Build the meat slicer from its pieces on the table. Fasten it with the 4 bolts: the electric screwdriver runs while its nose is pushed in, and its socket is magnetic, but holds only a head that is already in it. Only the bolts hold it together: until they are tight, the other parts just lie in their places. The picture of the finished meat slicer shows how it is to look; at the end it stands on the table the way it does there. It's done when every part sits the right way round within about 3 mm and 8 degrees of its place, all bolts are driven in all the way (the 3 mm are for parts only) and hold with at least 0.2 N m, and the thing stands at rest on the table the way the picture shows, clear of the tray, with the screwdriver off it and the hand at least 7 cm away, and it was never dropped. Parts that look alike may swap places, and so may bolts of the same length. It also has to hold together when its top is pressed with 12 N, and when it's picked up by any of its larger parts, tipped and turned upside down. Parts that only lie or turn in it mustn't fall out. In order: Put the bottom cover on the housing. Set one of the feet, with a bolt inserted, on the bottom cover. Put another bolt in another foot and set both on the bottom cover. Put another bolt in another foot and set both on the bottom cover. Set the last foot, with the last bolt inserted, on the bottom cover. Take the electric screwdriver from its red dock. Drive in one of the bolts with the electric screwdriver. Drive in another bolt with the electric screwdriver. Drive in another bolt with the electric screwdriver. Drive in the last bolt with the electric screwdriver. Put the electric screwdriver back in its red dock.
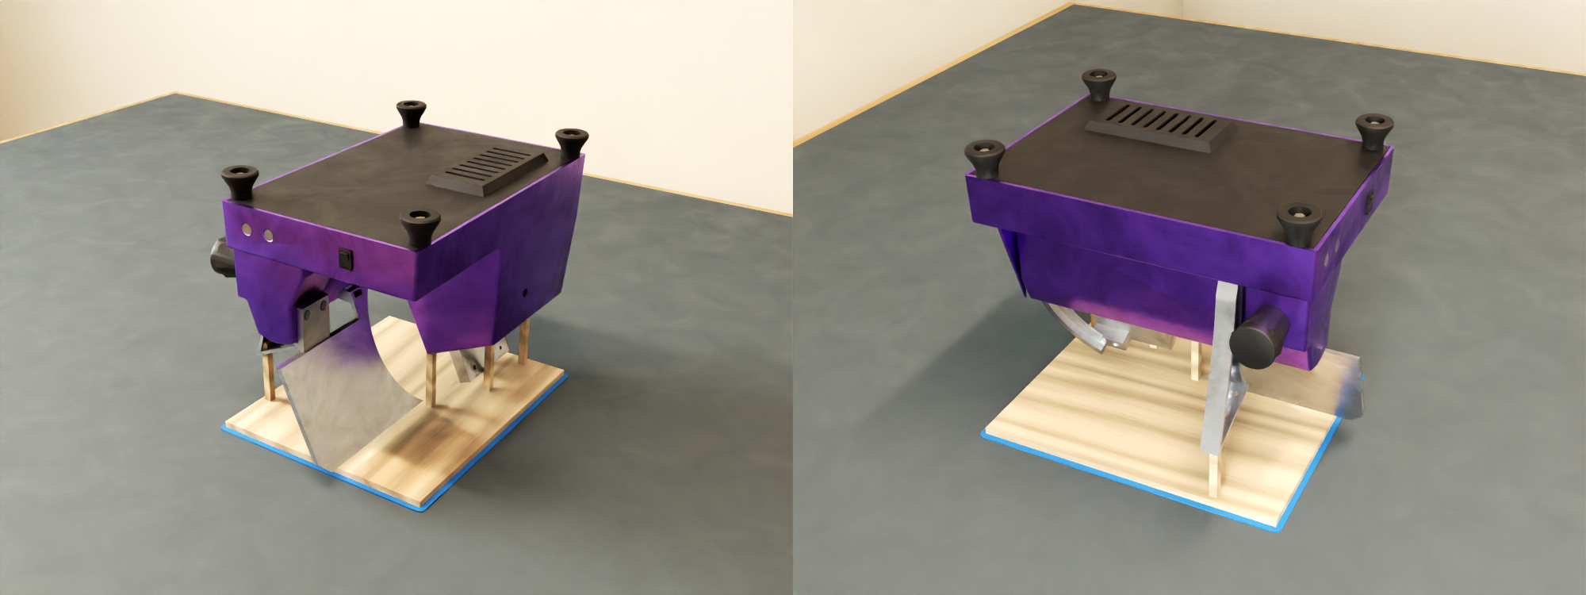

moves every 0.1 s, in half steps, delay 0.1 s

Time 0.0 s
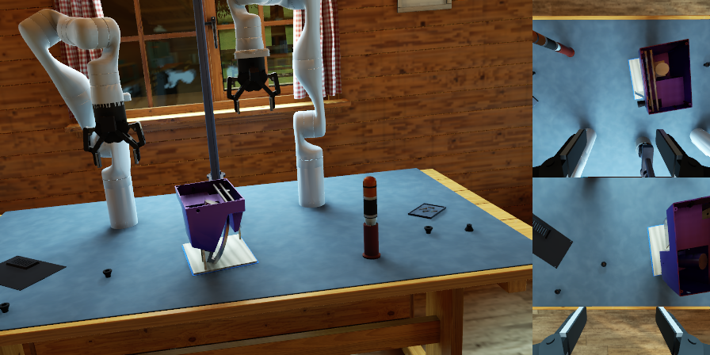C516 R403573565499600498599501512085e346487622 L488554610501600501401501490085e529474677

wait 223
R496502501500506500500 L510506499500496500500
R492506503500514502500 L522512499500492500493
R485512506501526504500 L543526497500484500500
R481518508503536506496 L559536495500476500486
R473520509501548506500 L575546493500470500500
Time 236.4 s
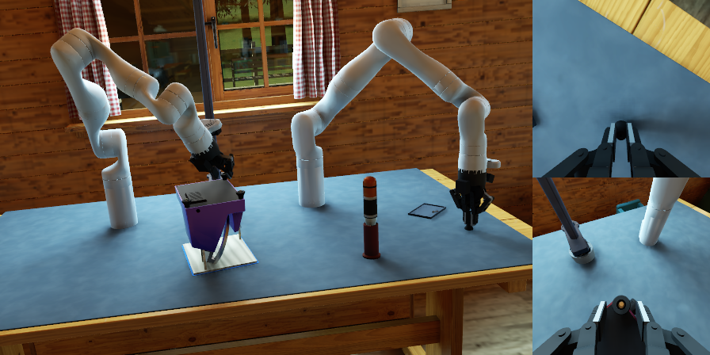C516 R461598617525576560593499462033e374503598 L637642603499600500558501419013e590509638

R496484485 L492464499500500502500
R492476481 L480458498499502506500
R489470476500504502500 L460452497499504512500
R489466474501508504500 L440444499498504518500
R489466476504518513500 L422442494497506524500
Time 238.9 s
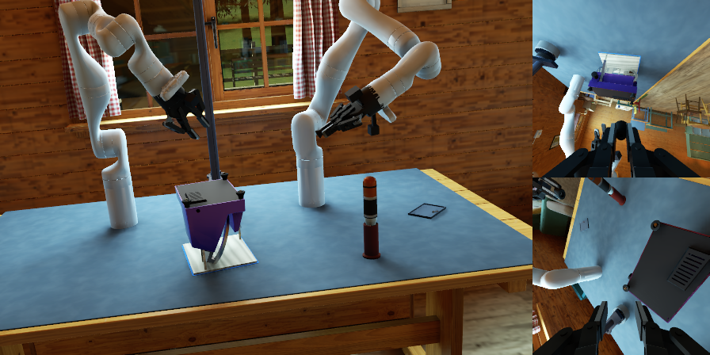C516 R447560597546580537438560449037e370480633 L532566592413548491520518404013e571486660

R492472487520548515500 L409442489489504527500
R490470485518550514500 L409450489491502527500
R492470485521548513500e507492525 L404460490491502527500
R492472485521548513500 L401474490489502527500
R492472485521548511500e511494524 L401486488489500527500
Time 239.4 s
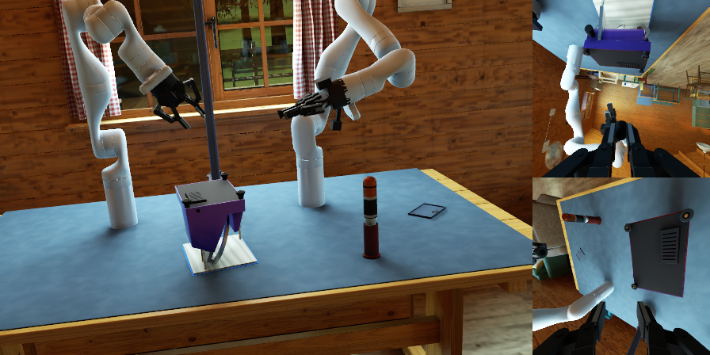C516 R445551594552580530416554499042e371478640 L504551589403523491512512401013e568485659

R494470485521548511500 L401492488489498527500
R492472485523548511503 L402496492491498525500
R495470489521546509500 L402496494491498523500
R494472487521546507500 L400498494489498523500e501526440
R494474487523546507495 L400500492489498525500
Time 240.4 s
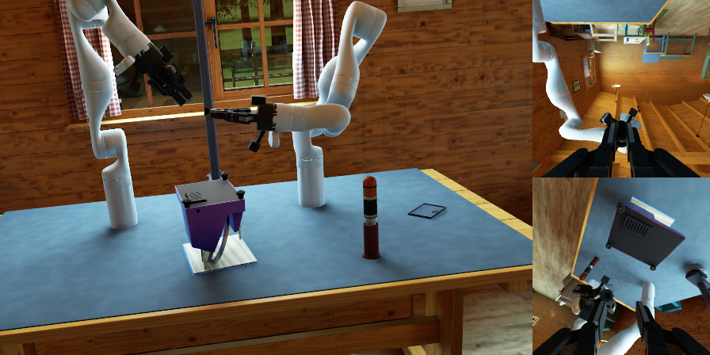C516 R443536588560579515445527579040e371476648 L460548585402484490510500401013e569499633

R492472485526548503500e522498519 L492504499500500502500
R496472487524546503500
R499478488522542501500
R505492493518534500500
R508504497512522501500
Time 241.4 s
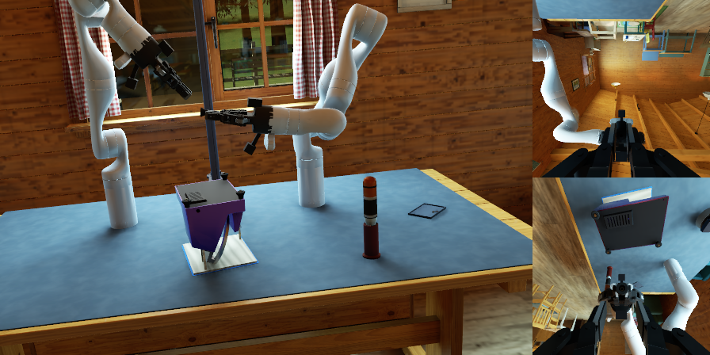C516 R446533585563578506489502599040e373475652 L459549584402482490510500401013e569501630

hold
hold
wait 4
R500502500500500500503
R504504500500500500503
R508510503500500500496
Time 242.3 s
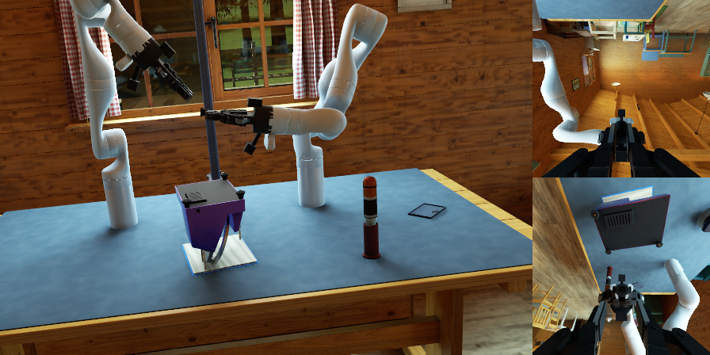C516 R447534585563578505489502599040e373475653 L459549584402482490510500401013e569501630

R516518504
R522526505500500500491
R524526503
R520524502
R516520502
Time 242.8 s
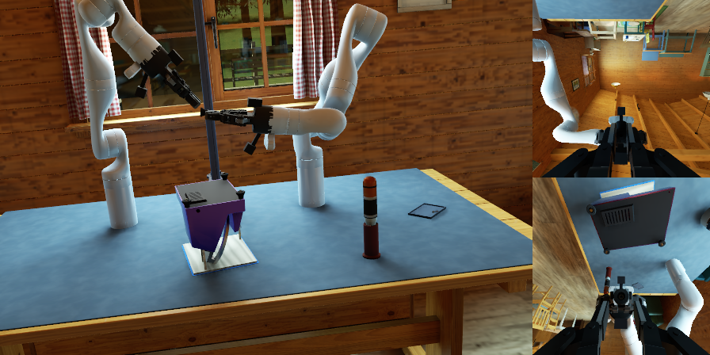C516 R451539585563578506489502599034e374475652 L459549584402482490510500401013e569501630

R514516502
R508512501
R504508500
hold
hold
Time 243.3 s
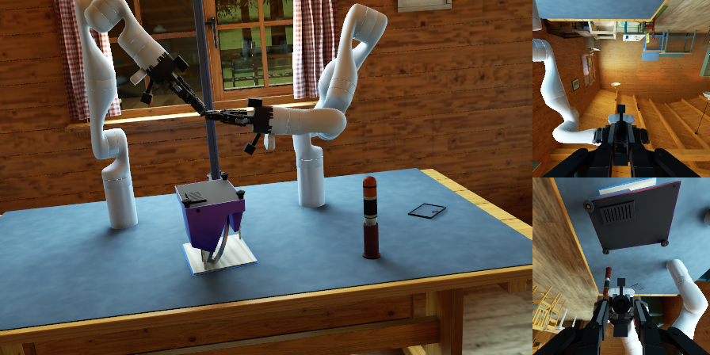C516 R454543586563578506489502599034e375476651 L459549584402482490510500401013e569501630

R500500500500500500466
hold
hold
hold
hold
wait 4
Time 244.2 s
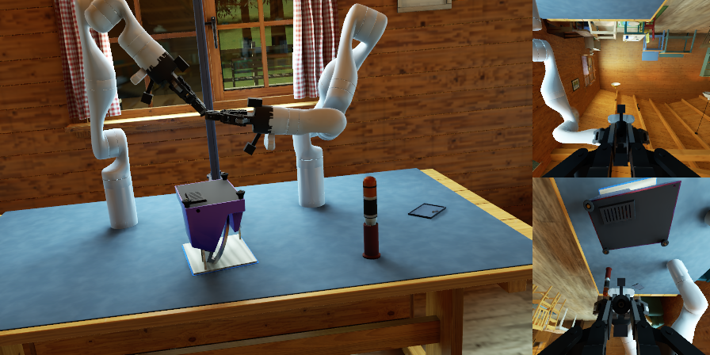C516 R454543586563578506489502599023e375476651 L459549584402482490510500401013e569501630

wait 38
L500500500500500500514
L500500500500500500511
hold
hold
hold
L502500500
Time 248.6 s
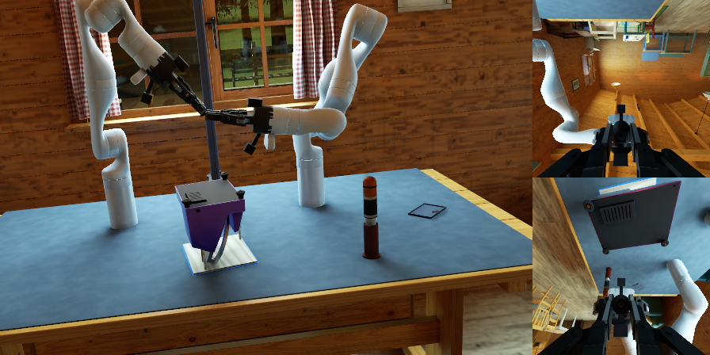C516 R454543586563578506489502599023e375476651 L459549584402482490510500401024e569501630

L508500501
L520502502
L534506504
R500500500494492499500 L548510506
R500502502488484499500 L562514508
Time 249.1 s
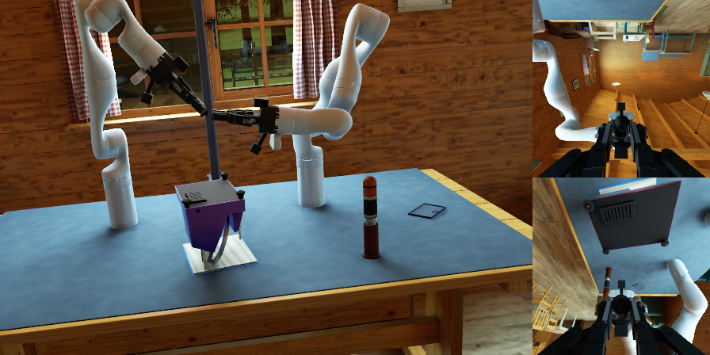C516 R454543586563578506488502599023e375476651 L464549585402482490510500401024e571501631

R500504502480474496500 L577520512500500496500
R500504500472466495500 L591526517503500492500
R500504500468462496500 L597536518506502485500
R500504502468460496500 L594546520509502477500
R498504502466458496500e482500496 L592552523509502473500
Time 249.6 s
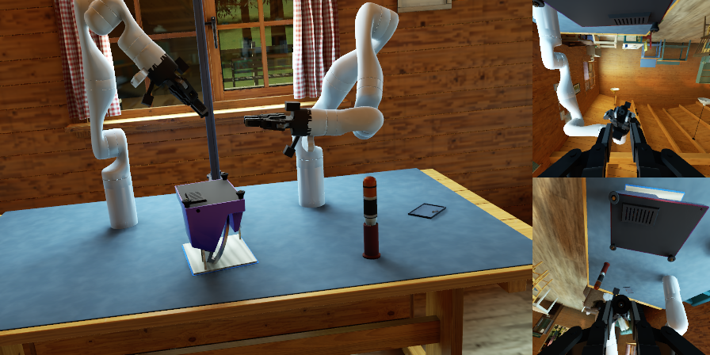C516 R453544586564577506461525589023e374475651 L486557589401490489511502401024e579500639

R500504502467458494500 L591556527510502469500
R502504502467458494500e479500493 L593560528512502467500
R502504502466458496500e477500491 L593560528512500465504
R500506500466458496500 L594558526512500465500
R500504500467458494500e479502491 L594556526512500465500
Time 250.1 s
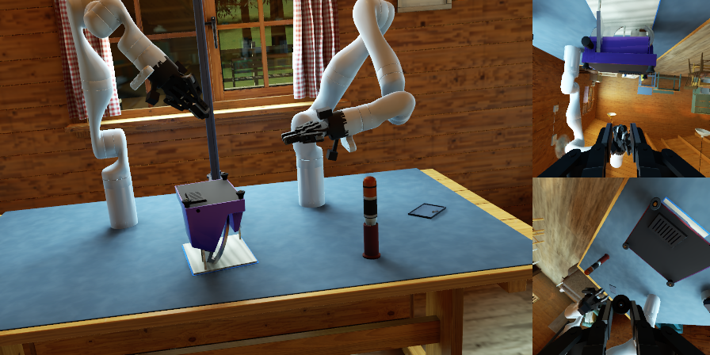C516 R453546587564576508434550556023e370475650 L510572596402519489513509401029e580494651

R500504502467458494500e473502491 L597556528512498465497
R502504502464458496500e475502491 L599556528512498465500
R502506502464460496500e477502491 L599556528512498465500
R500506500467460494500e475502489 L597554528512498467500
R500506502467460494500 L596554526510496467500
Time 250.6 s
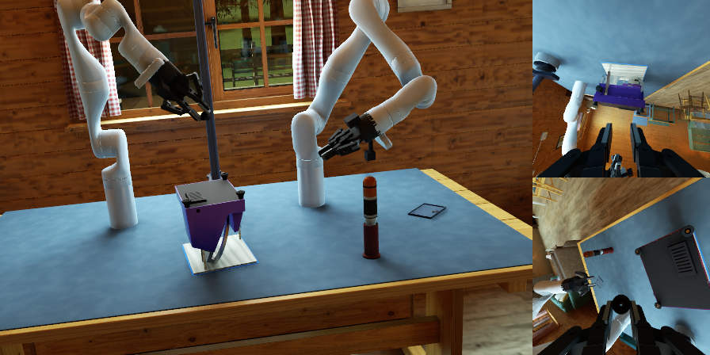C516 R452548586565576508424564509023e364476647 L536587604413548490519515403025e578491657

R500506500466460496500 L592554525510496467500
R500504502466460496500e485502490 L591554527510496467500
R500504500466460496500 L595556528510496465504
R500504502467458494500e481504488 L593556532510496465500
R502504502467458494500 L590556535510494467500
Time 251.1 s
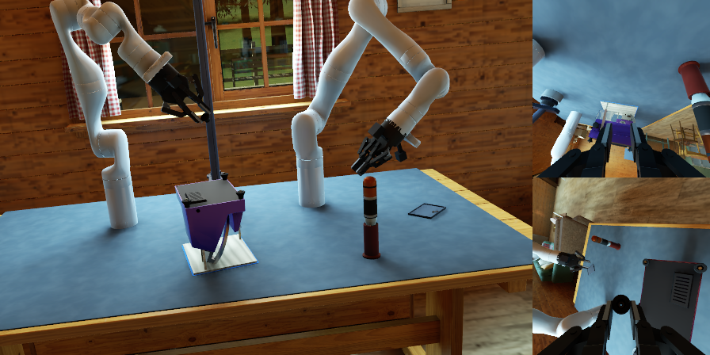C516 R452549586565576509433562460023e360477645 L561602611430571492528517406025e577490659

R500504500464460496500 L588556539508494467500
R500504502464460496500 L589556543508494465497
R500504502465460494500 L589554543508492465500
R500506502467458494500 L591552544508492465500
R500506502466458496500 L591552544508492465500
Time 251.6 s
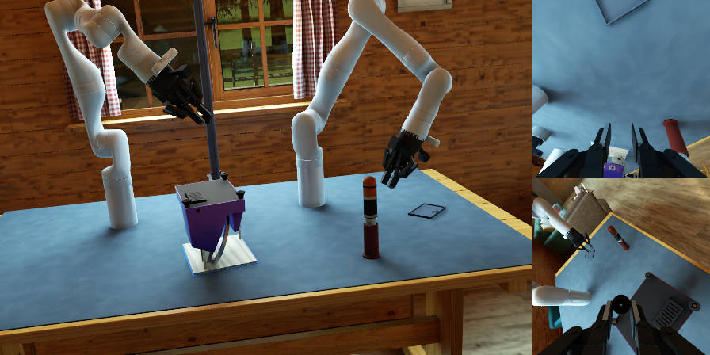C516 R452551585565575509458545421023e357477644 L584617622454589495539515409025e577489661

R500506502464460496500 L591554546506492465500
R502504502464460496500 L587554547506492465500
R500504500465460494500 L587552549506492465500
R500504500466462496500 L581546544506492467500
R502504502470466496500 L576542540504494470500e502506484
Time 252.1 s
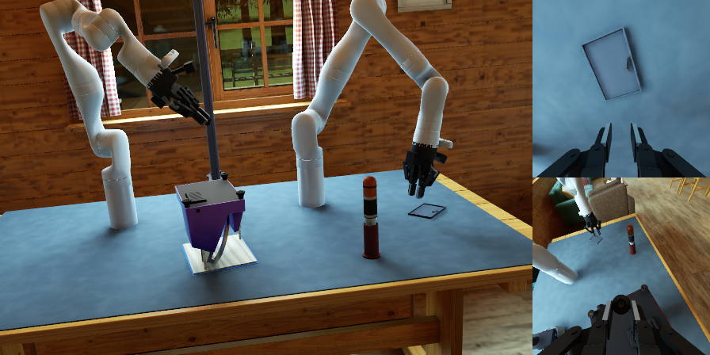C516 R453551585565575508494516402023e354478642 L608631634483599498549507413026e578490660

R502502502476474497500 L559532527503496476500
R498502500484482498500 L540524517504496482500
R500500500492490499500 L521514507
L508506503501500494500
R500500500
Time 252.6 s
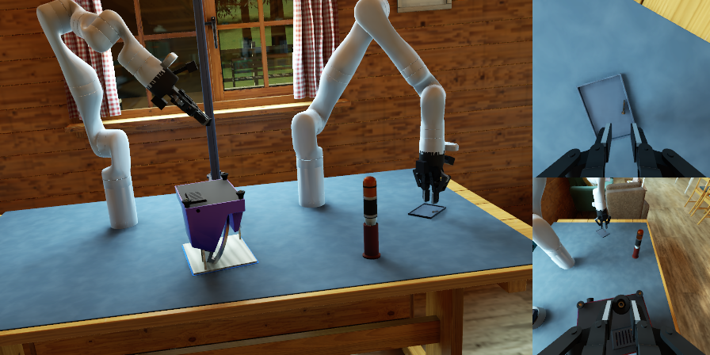C516 R453552584565575508512500401023e352478641 L620638640498600500552501415026e580492657

hold
hold
hold
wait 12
L500502500500502500495
L500508500500506502500
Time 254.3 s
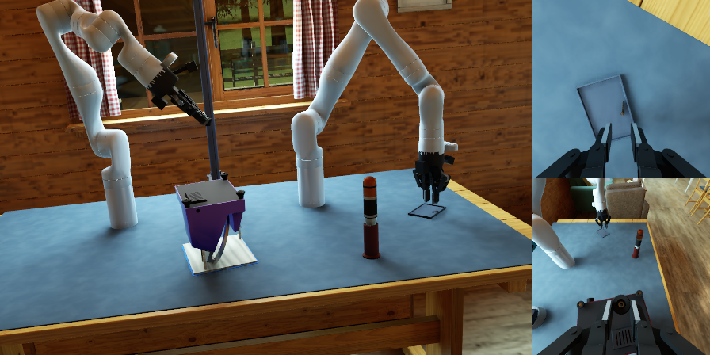C516 R453552585565575508512500401023e352478641 L620638640499600500552500415026e579491657

L502516500500510502487
L502524500500516500500
L502526500500516500500
L500526502500512500500
L500518500
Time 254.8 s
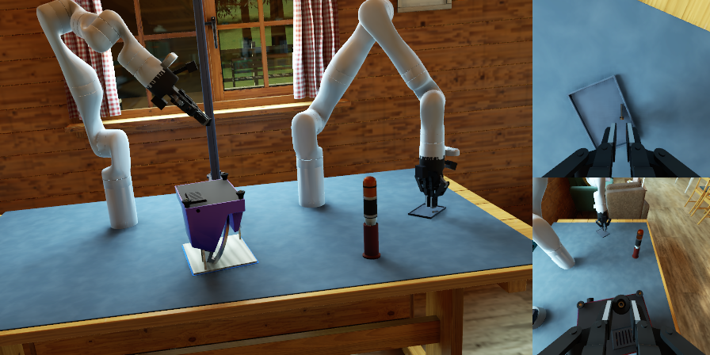C516 R453552585565575508512500401023e352478641 L620642640498600500543501410013e583494657

L496514500
L500510500500500500503
L500506502500502500503
L500504504500502500503
L497504506500504500495
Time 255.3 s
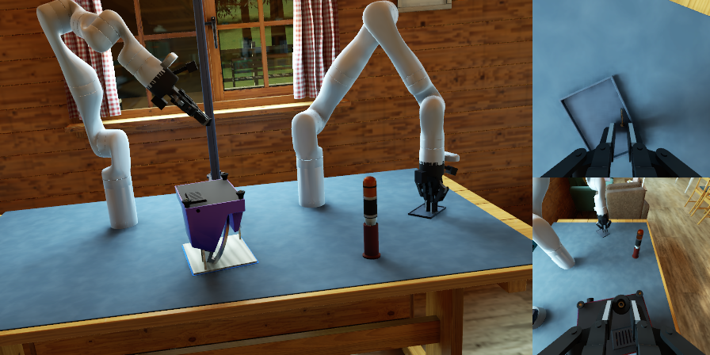C516 R453552585565575508512500401023e352478641 L620646640499600500540501409016e586496656

L499506506500508500500
L499508506500508500500
L497508506502508500506
L495510505
L495510505502504502500
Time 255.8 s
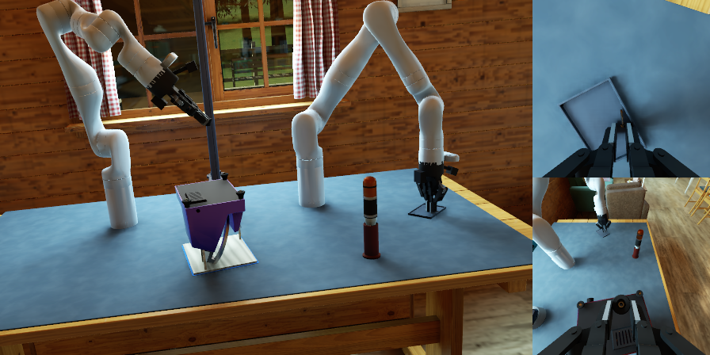C516 R453552585565575508512500401023e352478641 L620646640500600499535500406012e586496657

hold
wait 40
L496508503
L496504501
L498502500
L498500500
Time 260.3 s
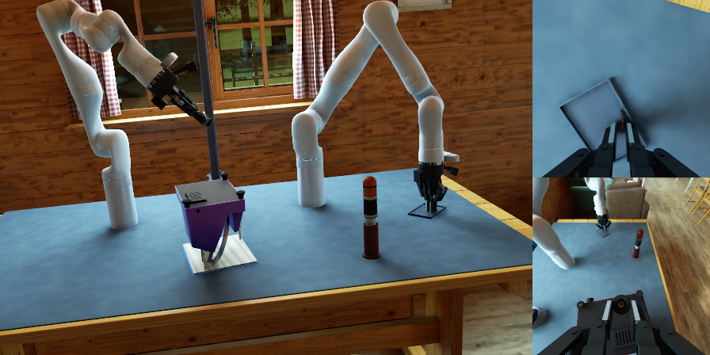C516 R453552585565575508512500401023e352478641 L620646641500600500533500406012e587496658

L498500502502502500500
L498500504500504500500
L495500505500504500500
L499498506500504500500
L499498506500506500500
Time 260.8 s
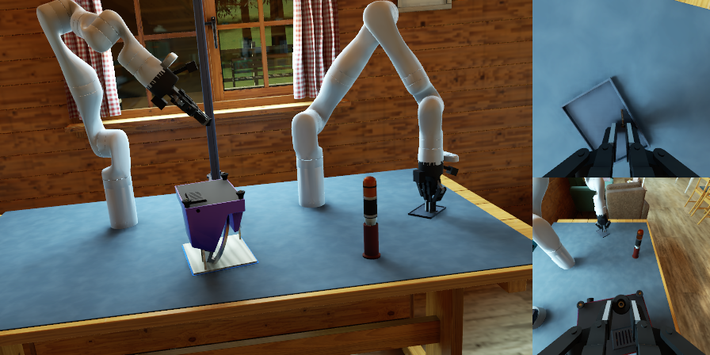C516 R453552585565575508512500401023e352478641 L620646641499600500531500405012e586496658

hold
L500502502
hold
L500506500
L500506500
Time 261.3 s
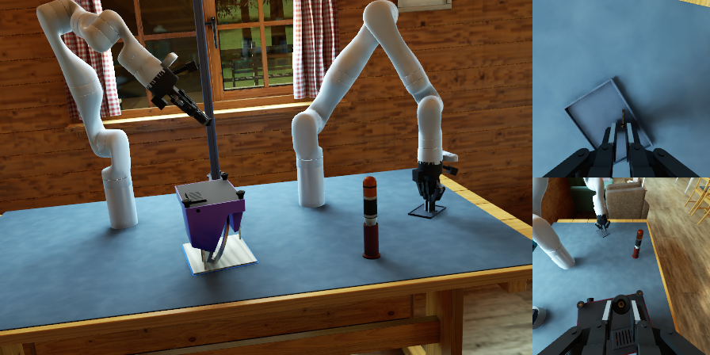C516 R453552585565575508512500401023e352478641 L620646642499600500529500404012e587496659

hold
L500502500
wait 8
L500500498
L500500496500500500494
L500500496500500500494
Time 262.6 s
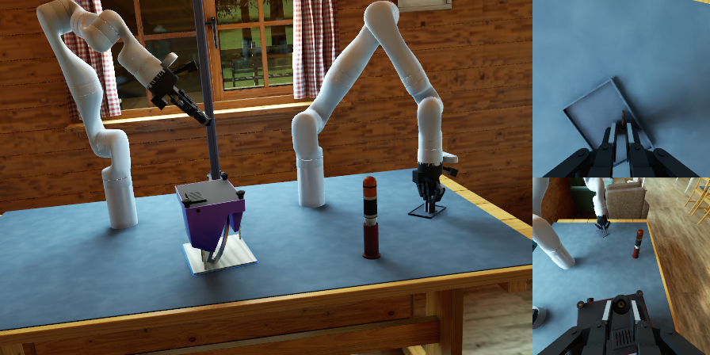C516 R453552585565575508512500401023e352478641 L620647642499600500529500404012e587496658

L502500498500500500489
hold
hold
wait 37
L500498500
L500496500
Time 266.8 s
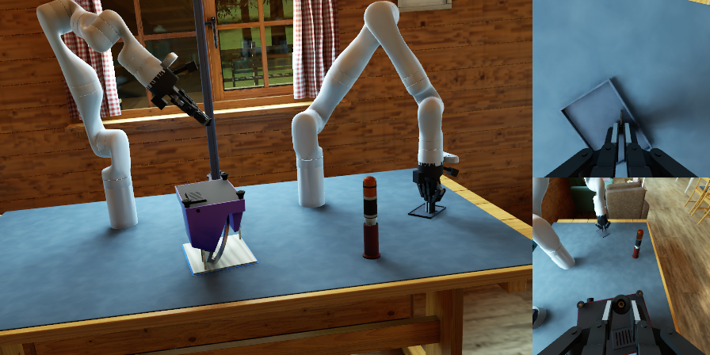C516 R453552585565575508512500401023e352478641 L620647642499600500529500404006e587496658

L500490500
L500482500
L498474498500500502500
L493472495
L479466489499500506500
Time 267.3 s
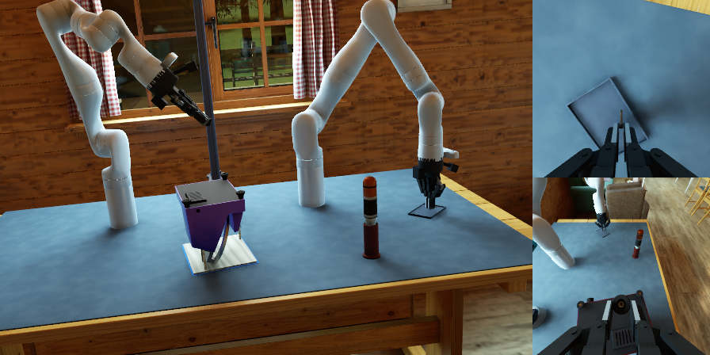C516 R453552585565575508512500401023e352478641 L620642641499600500529501404006e585494660

L464458479499502512500
L449448472498502518500
L436442464497502524500
L425438458497502526500
L417440457497504528500
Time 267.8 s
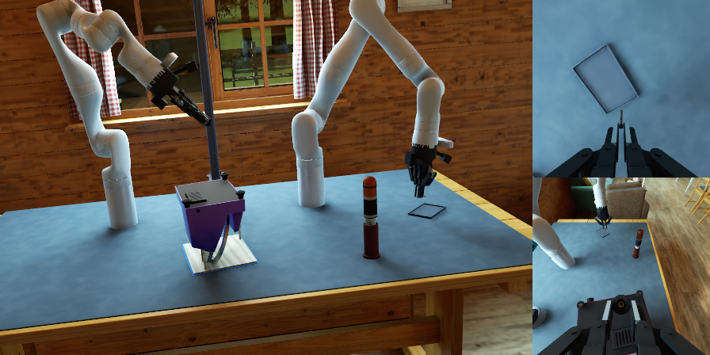C516 R453552585565575508512500401023e352478641 L607629635485599498527502404006e578489663

L411442457497504528500
L411444457496504530500e480492498
L411442457496502530500
L415442457496502530500
L415442455497502528500
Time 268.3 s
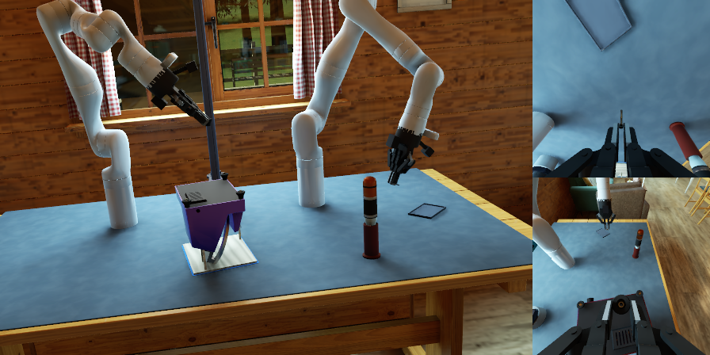C516 R453552585565575508512500401023e352478641 L582612622460591496523506403006e570485665

L413442457495504528500
L412444459494504530500
L412446459494502530500
L412448461496502530500
L413446467495502528500
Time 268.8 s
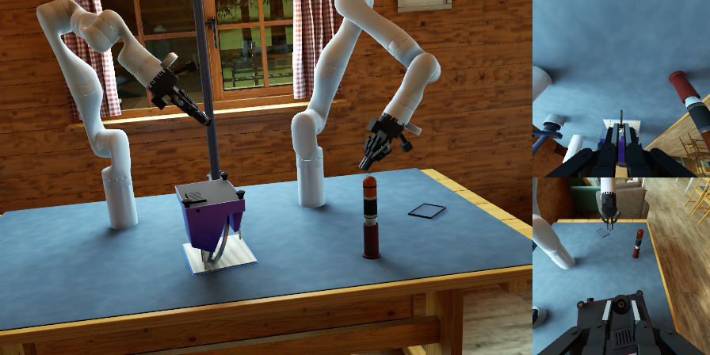C516 R453552585565575508512500401023e352478641 L561598613441580494520507402006e568484664

L413444471495502528500
L413440473495502528500
L415440473495502528500
L414440475495502528500
L412438477494502530500
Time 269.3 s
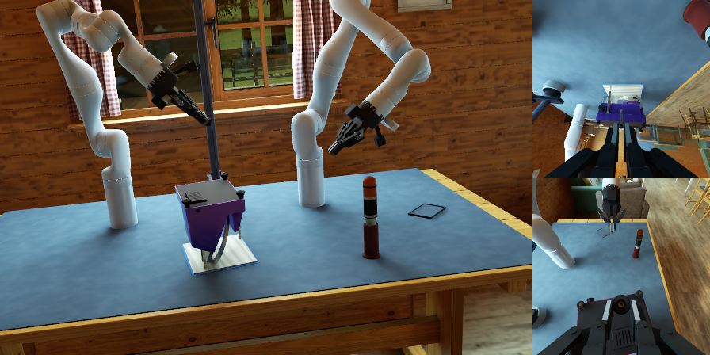C516 R453552585565575508512500401023e352478641 L538583605424564493516507402006e566483664

L408436475494500530500
L407440472495500528500
L405444470495502528500
L407442472492500529500
L413438473492500529500
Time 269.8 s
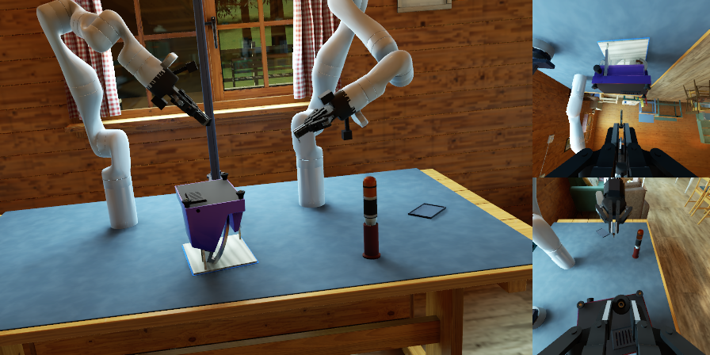C516 R453552585565575508512500401023e352478641 L514566598410543492512506401006e563482663

L414436475495500528500
L410436477495500528500
L408436477495500528500
L410436477495498528500
L414444477495498526500
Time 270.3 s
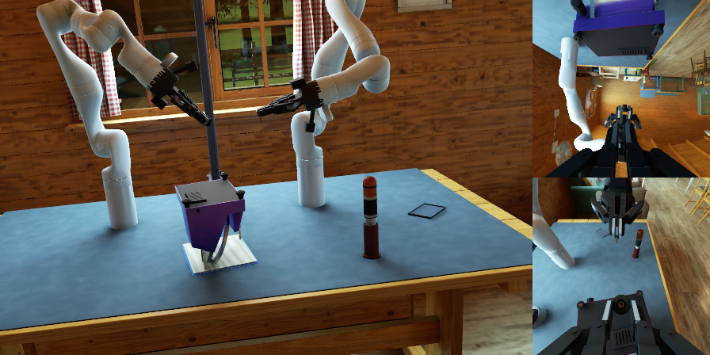C516 R453552585565575508512500401023e352478641 L488547591402517491510504401006e560482660

L418458480495498524500
L426474481496498518500
L433488486497498510500
L441500491500500504500
L448508494500500502500
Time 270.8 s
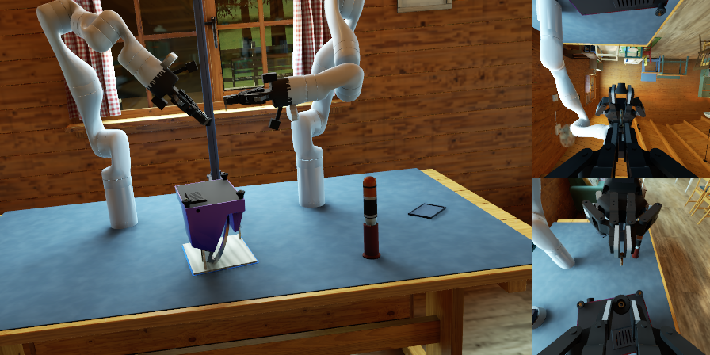C516 R453552585565575508512500401023e352478641 L470541588401505490510502400006e559484654

L458510495
L472508497
L484506498
hold
hold
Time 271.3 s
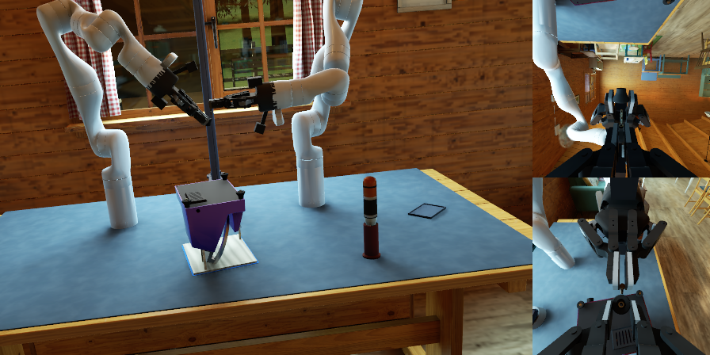C516 R453552585565575508512500401023e352478641 L461542587401504490510502401006e557484650

hold
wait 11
L498500500
L492502497
L488506497
L488508499
